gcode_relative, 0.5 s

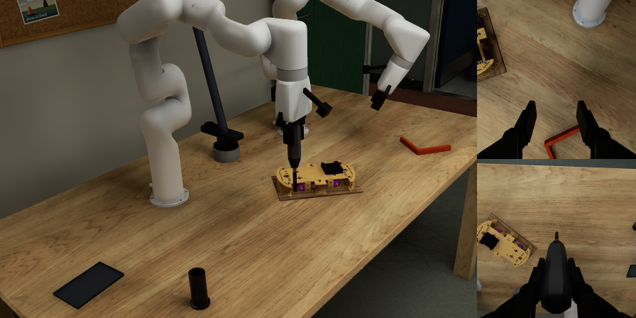R 493 -231 301, 0 2 -100, 3 -100 -2, 33. L 400 381 190, -39 -22 -89, -49 87 0, 60. Camera 1227 -1187 815, -63 64 -44, 73 68 -6

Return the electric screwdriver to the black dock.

T1 G91 G1 X0.7 Y-118.1 Z3.6 A0.0 B0.0 C0.0 S0.0
